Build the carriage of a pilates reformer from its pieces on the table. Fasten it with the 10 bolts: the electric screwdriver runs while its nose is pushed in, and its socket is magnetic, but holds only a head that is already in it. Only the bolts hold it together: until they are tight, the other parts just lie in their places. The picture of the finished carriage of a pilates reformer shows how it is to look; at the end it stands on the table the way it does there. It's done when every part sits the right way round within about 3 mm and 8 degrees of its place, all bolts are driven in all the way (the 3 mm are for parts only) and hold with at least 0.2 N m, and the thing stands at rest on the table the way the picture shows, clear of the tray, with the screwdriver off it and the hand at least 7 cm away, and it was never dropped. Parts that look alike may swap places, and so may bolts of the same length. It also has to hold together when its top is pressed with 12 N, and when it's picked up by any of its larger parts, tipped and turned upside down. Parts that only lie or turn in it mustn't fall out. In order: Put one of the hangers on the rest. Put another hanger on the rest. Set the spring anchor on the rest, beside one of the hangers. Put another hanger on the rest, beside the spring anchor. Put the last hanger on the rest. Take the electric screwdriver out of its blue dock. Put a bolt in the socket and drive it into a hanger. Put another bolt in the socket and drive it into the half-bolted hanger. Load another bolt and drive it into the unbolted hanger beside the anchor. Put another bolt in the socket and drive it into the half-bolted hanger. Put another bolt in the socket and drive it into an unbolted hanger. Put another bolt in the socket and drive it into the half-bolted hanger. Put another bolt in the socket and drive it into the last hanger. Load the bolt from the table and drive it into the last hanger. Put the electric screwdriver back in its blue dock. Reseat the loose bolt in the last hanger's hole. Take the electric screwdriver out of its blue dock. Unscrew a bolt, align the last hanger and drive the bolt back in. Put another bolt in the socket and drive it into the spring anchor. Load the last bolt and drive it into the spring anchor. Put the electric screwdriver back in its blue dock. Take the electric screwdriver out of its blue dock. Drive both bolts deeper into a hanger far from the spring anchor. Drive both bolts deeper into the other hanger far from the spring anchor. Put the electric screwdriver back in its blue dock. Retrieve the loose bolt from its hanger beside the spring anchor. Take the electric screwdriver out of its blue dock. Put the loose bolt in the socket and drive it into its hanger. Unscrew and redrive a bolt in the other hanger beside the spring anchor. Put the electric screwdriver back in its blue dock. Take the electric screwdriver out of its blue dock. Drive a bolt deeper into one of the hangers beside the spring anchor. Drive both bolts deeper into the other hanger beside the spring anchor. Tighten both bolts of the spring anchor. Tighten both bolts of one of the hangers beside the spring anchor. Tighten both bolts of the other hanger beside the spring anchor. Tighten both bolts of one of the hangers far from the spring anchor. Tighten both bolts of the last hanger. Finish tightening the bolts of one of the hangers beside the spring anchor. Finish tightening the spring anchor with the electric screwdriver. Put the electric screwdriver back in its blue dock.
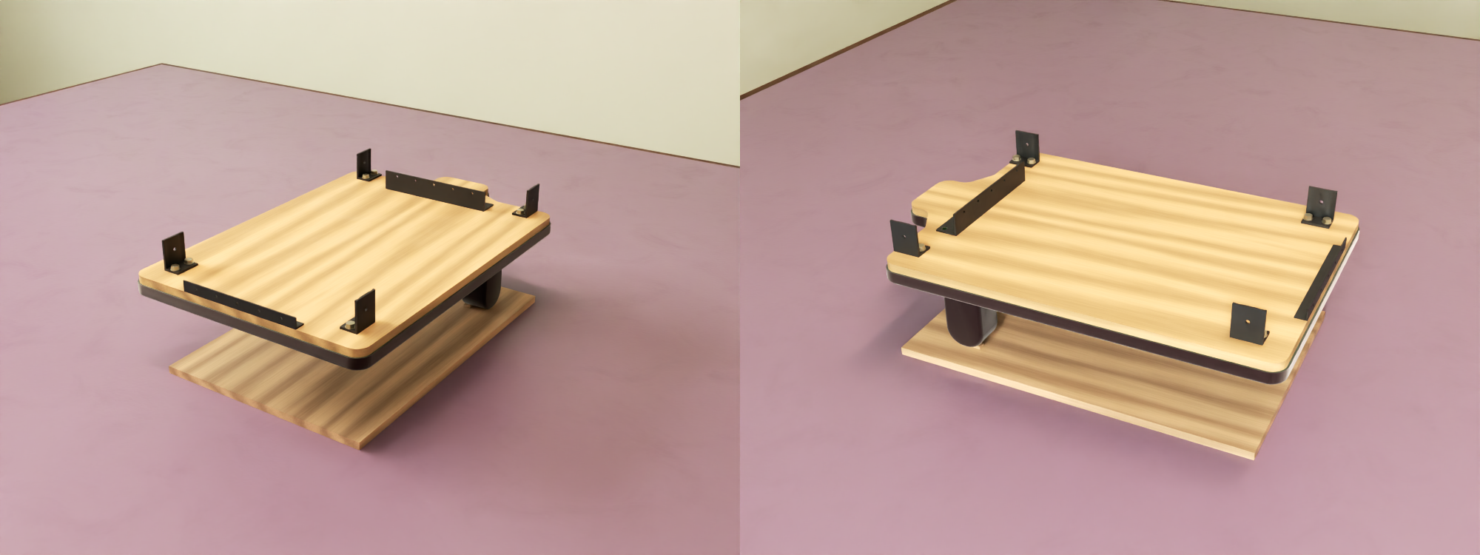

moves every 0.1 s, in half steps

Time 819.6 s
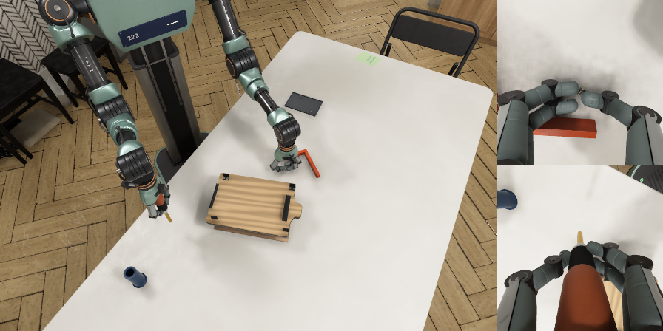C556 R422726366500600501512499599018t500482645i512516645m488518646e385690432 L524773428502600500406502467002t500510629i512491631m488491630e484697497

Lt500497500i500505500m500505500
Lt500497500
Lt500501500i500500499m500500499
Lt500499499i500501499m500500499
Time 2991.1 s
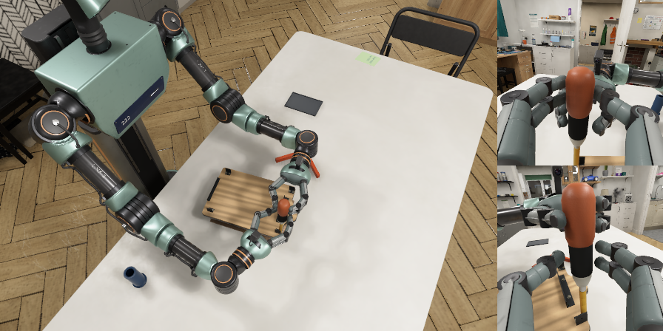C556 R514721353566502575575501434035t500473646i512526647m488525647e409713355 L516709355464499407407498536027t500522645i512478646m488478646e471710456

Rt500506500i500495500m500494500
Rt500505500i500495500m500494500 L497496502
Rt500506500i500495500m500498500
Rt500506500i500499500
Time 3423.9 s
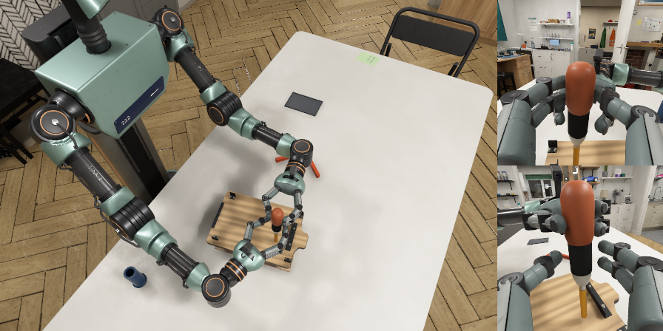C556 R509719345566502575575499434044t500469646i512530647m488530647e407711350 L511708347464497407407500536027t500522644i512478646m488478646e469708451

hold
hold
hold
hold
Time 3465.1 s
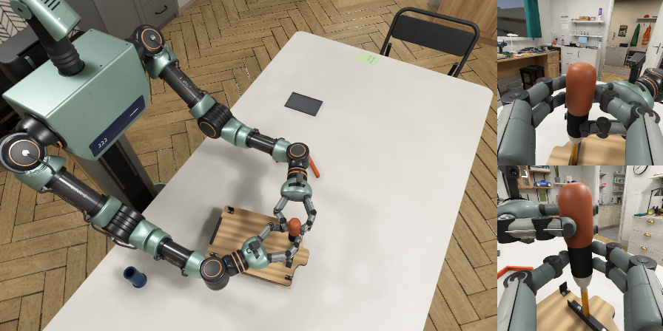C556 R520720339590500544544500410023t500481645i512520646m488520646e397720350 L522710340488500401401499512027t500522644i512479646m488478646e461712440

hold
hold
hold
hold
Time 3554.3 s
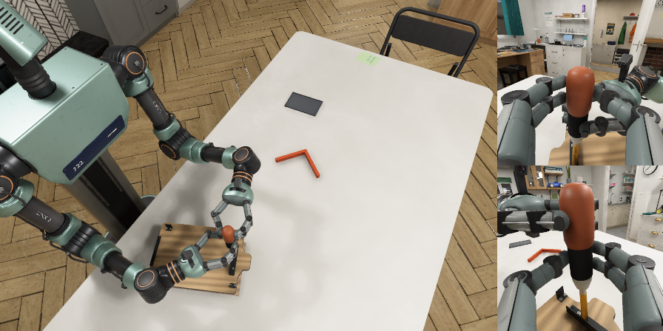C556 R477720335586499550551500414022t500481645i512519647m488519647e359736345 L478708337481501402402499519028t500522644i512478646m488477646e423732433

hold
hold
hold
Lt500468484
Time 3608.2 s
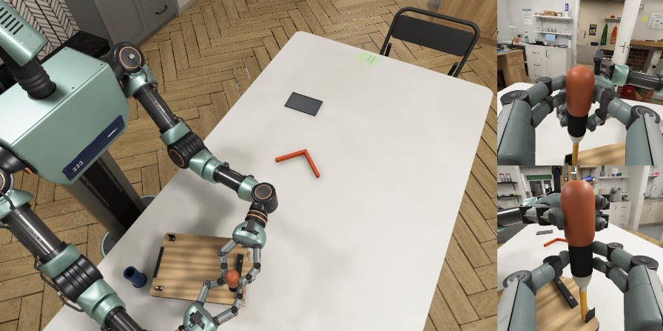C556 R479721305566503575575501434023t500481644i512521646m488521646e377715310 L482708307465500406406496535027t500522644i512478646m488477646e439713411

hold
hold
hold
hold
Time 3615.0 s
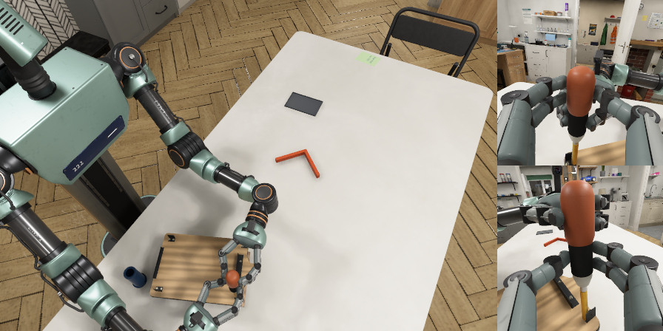C556 R479721305566503575575501434023t500481644i512521646m488521646e377715310 L482709307465500406407496535027t500523645i512478646m488478646e439713411

R500494503500488500500t500499500i500501500m500500501 L495496504500490500500
R498494504500488500500t500498500i500502500m500502500 L495494504500490500500
R498494504t500498500i500503500m500503500
R498494504t500497500i500503500m500504500
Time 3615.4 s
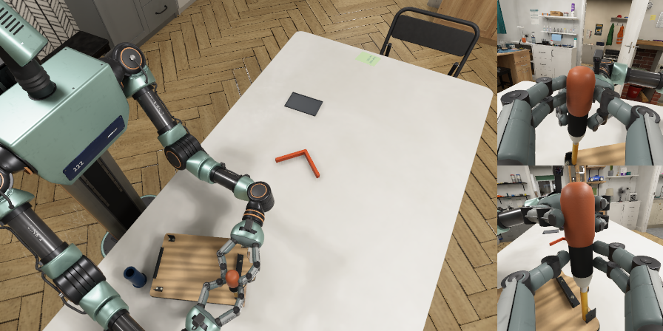C556 R479721305561502579579501439028t500478645i512523646m488524647e381711308 L482709308470500405405497530027t500522645i512478646m488478646e436716411

Rt500491500i500507500m500507499 L500492503
R497494502m500506500 L498490504
Rt500494501m500504500
R497494502 L495490504
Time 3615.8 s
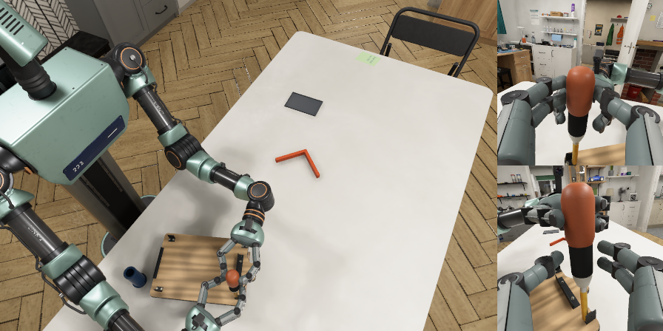C556 R479720305561503579579501439042t500470645i512530646m488530647e381711308 L482708308470500405405497530027t500522645i512478646m488478646e436716411

R498494504 L497492502
R500492503500504500500 L498492501500502500500
R500492503500506500500 L501490502500504500500
R497492502500508500500 L500490503500508500500
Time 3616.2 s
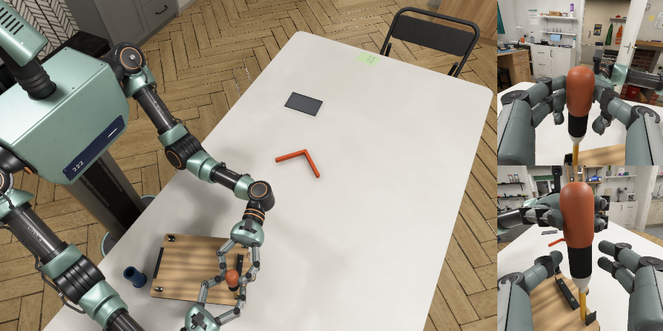C556 R480720305563503578578501437044t500469646i512530646m488530647e380713308 L482707307468500405405496532027t500522645i512478646m488478646e437715411

R495490504500508500500 L498490504500508500500
R495492504500506500500 L498492504500506500500
hold
hold
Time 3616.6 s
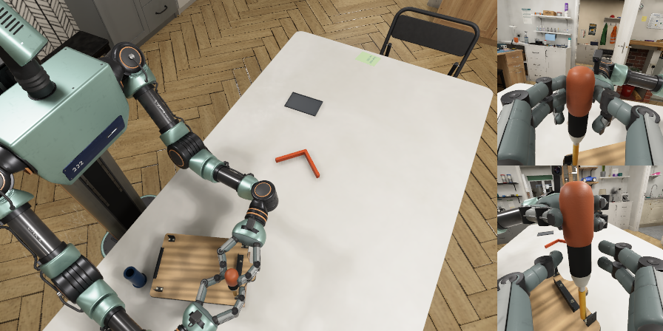C556 R479718305566503575575501434044t500469646i512530646m488530647e377715309 L481706308464500407407496536027t500522645i512478646m488478646e439713411

hold
hold
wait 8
Lt500468483
hold
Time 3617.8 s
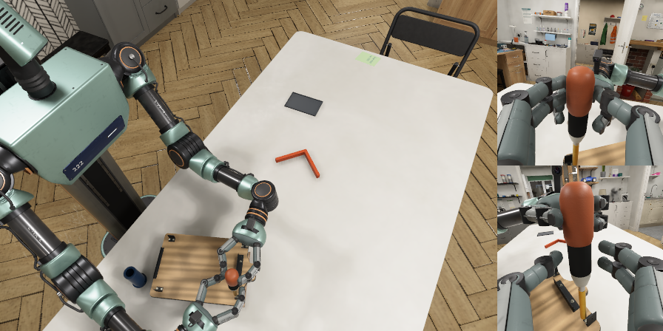C556 R479718305566503575575501434044t500469646i512530646m488530647e377715309 L482706308464500407407496536027t500522644i512478646m488478646e439713411

hold
Lt500469484
hold
hold
hold
hold
hold
hold
hold
hold
hold
hold
hold
Li500525490
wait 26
R503498500 L503498500
R509500498500500497500 L510498497
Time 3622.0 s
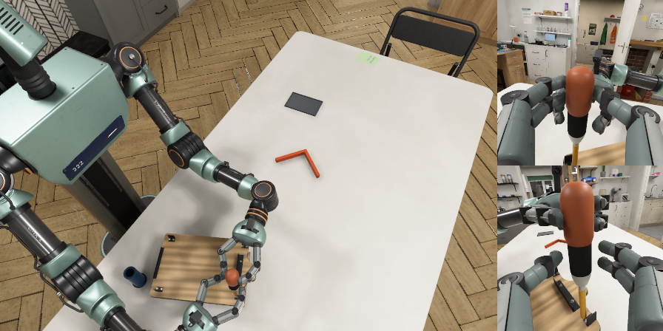C556 R480719305566503575575501434044t500469646i512530646m488530647e378715309 L482706307464500407407496536027t500522644i512477646m488477646e439713410

R515502497 L516498495
R516502495 L516500495
R510500497500502500500 L510500497
R504500502 L502498499
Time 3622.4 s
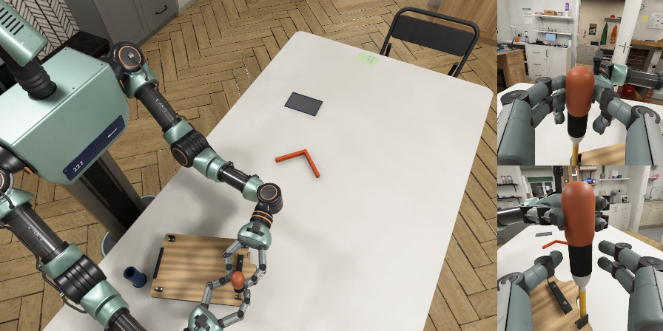C556 R483719303566501575575501434044t500469646i512530646m488530647e381712308 L485707306464500407407496536027t500522644i512477646m488477646e443709410

R498500504 L496500501
R497500502 L497502502
R498502501 L498504504
R498504501t500504500i500497501m500497500 L500502503t500470485
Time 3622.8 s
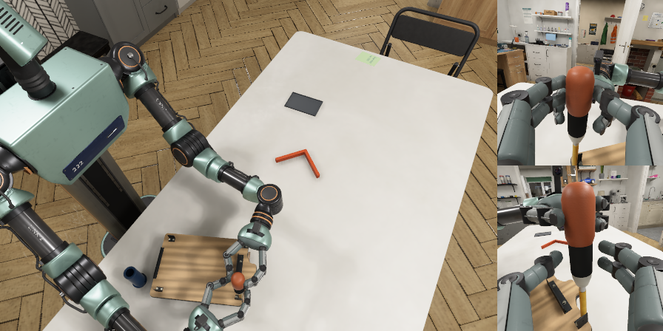C556 R483720303567501575575501433044t500469646i512530646m488530647e381712308 L485708306464500407407496536027t500522644i512477646m488477646e443709410

R500504503t500505500i500496501m500495500 L497502502
R498502504t500505500i500495500m500495500 L497500502
Rt500505500i500494500m500495500 L497502502
R497498502t500505500i500494500m500495500
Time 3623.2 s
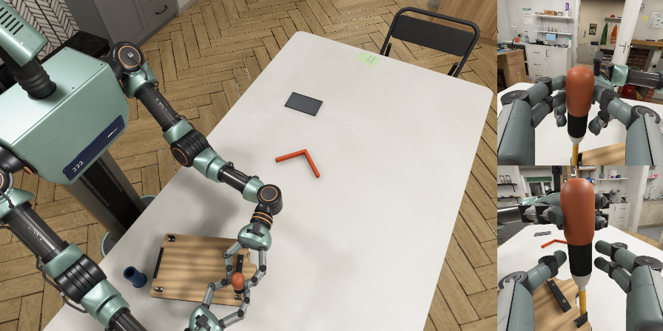C556 R483721303567501575575501433033t500475646i512525647m488525647e382712309 L485708306464500407407496536027t500522644i512477646m488477646e443709410

Rt500505500i500495500m500495500
Rt500505500i500494500m500495500
Rt500501500i500499500m500499500
Rt500512496i500490497m500491497
Rt500524488i500481492m500481492
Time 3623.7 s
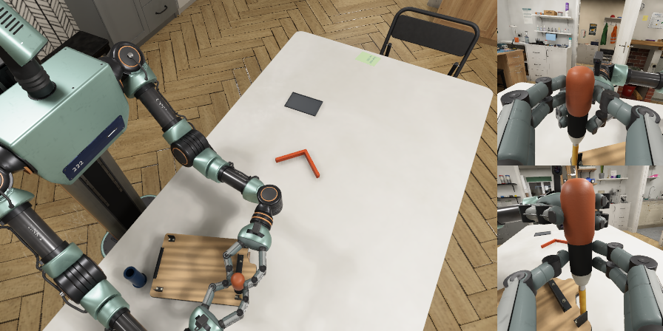C556 R483721303567501575575501433026t500479646i512522647m488522647e382712308 L485709306464500407407496536027t500522644i512477646m488477646e443709410

Rt500534481i500472488m500473488
Rt500532482i500473488
Ri500473488
Rm500473489
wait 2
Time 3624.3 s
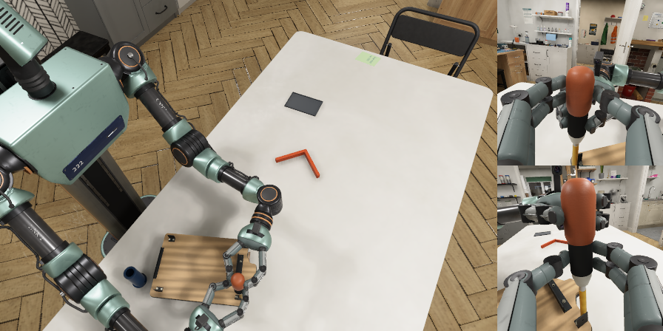C556 R483721303567501574574501433023t500481645i512521646m488521646e381712309 L485709306465500406407496535027t500522644i512477646m488477646e443709410

hold
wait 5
Lm500526490
hold
hold
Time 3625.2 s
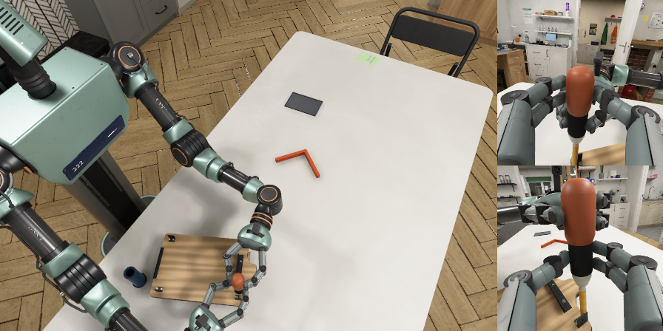C556 R483721303567501574574501433023t500481645i512521646m488521646e381712309 L485709306465500406407496535027t500522644i512477646m488477646e443709409

hold
hold
hold
Li500526489
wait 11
Rt500531483
hold
hold
hold
hold
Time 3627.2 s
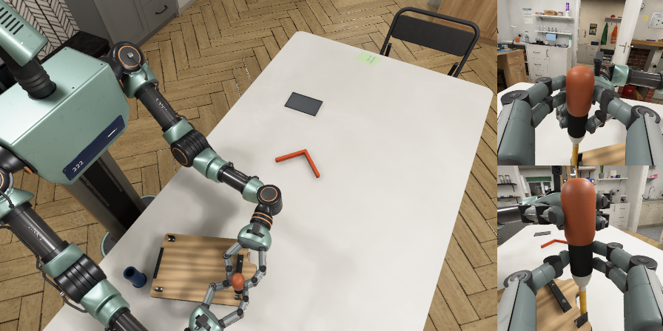C556 R483721303567501574574501433023t500481645i512521646m488521646e381712309 L485709306465500406407496535027t500522644i512478646m488477646e443709409

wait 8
Ri500472488
hold
hold
hold
hold
hold
hold
R498500501 L498502504
R497504502 L498508504
R497508502 L498512504
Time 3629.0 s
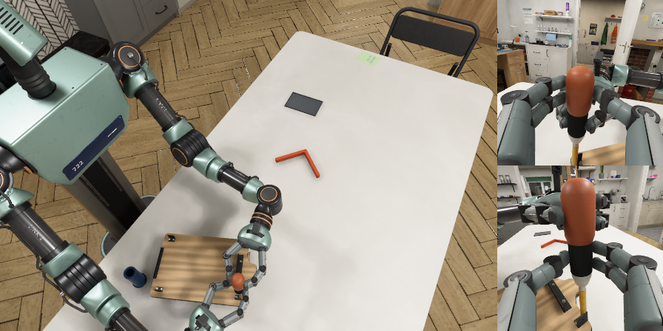C556 R483722303567501574574501433023t500481645i512521646m488520646e382712309 L485709306465500406407497535027t500522644i512478646m488477646e443709410

R497510500 L500514503
R498508501m500473488 L500512503
R498506501 L500510503
hold
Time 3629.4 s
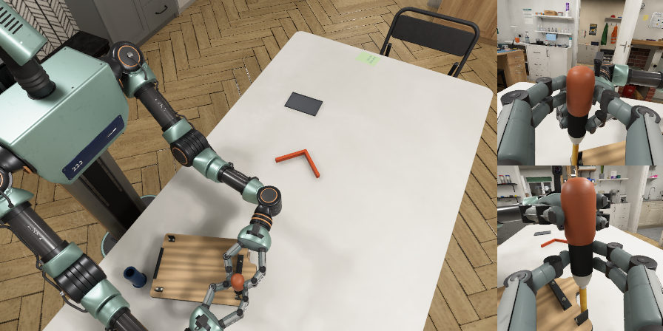C556 R483723304567501575575501433022t500482644i512521647m488521646e382711309 L485710306465500406406497535028t500523645i512478646m488478646e443709410

Rt500530484 Lt500468484m500525490
hold
Ri500472487
Li500525490
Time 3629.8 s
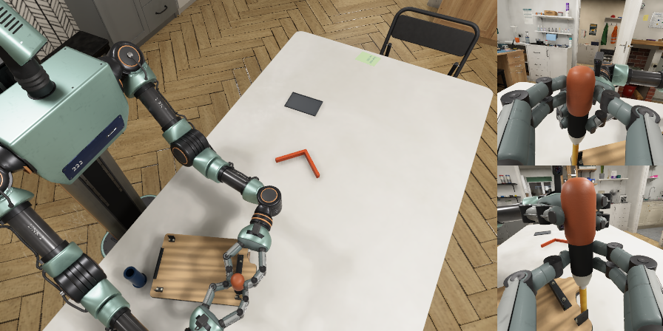C556 R483723304567501575575501433022t500481644i512521647m488521646e382711309 L485710306465500406406497535027t500523645i512478646m488478646e443709410

R497500500 L500504503
R498496501 L500500503
R498492501 L500496503
R497492500 L498496504
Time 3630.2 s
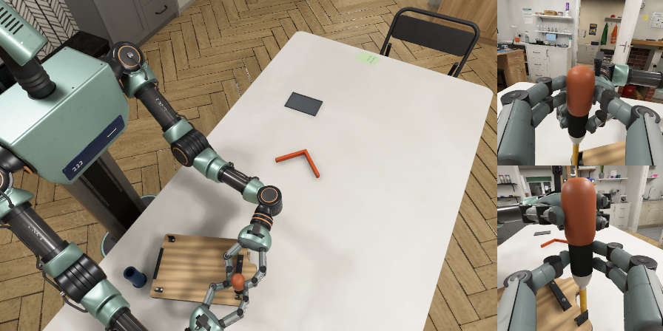C556 R483722304567501575575501433022t500481644i512521647m488521646e382712309 L485710306465500406407497535028t500523645i512478646m488478646e443709410

R497492500 L498496504
Lm500525491
hold
hold
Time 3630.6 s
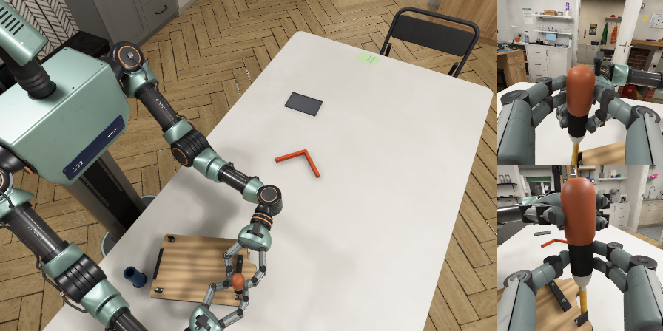C556 R483722303567502575575501433023t500481644i512521646m488521646e381712309 L485709306465500406407496535028t500522645i512478646m488478646e443709410

Lm500525490
hold
hold
hold
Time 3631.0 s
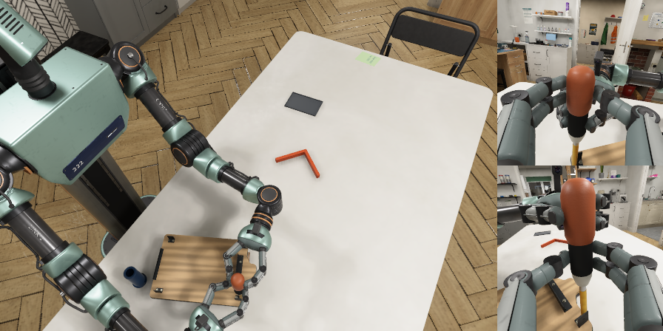C556 R483722303567502574574501433023t500481644i512521646m488521646e381712309 L485709306465500406407496535028t500522645i512478646m488478646e443709410

hold
R497498502 L498502504
R497500502 L498504504
R497504502 L498508504
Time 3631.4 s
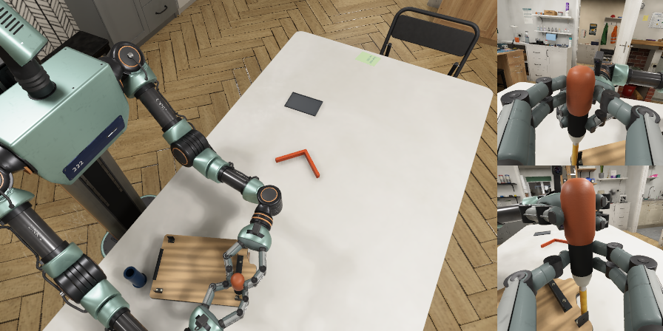C556 R483722303567501574574501433023t500481644i512521646m488521646e381712309 L485709306465500406407497535028t500522645i512478646m488478646e443709410

R497506502 L498510504
hold
L500506503
Rt500530485m500472487 Li500524491m500524491
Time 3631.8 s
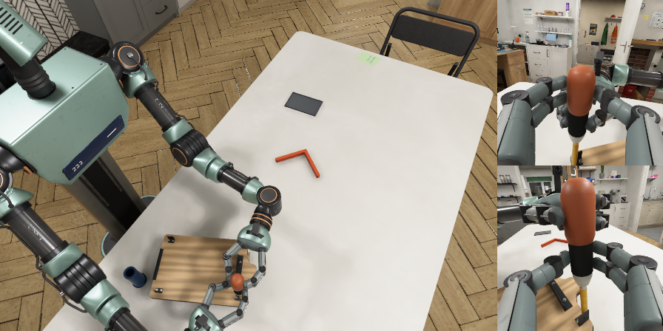C556 R482723303567501575575501433022t500482644i512521647m488521646e382711309 L485710306465500406406497535028t500523645i512479645m488478645e443709410

Lt500467483
hold
R500498503
R500494500 L500498503
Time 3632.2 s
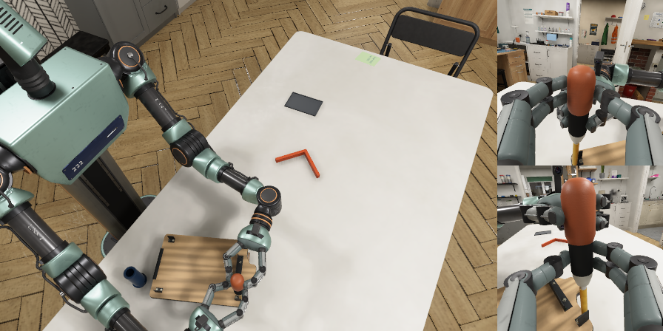C556 R483723303566501575575501434022t500482644i512521647m488521646e382711308 L485710306465500406406497535028t500523645i512479645m488478645e443710410

R500490500 L500494503
R500490500 L500494503
R500492503m500473488 L498496504i500525490
Rt500531484 L498496504
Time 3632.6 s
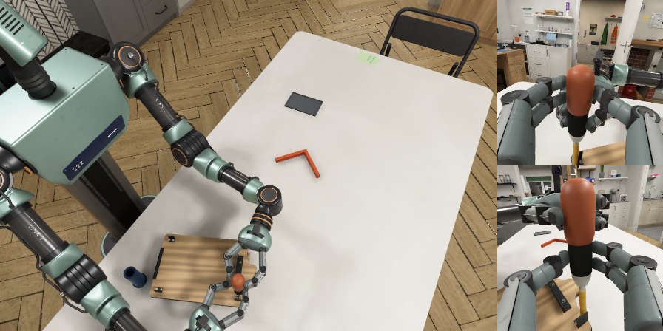C556 R483722303567502575575501433023t500481645i512520646m488520646e382711308 L485710306465500406406496535028t500522644i512478646m488478646e443709410

Ri500473488 Lt500469484m500525490
hold
hold
hold
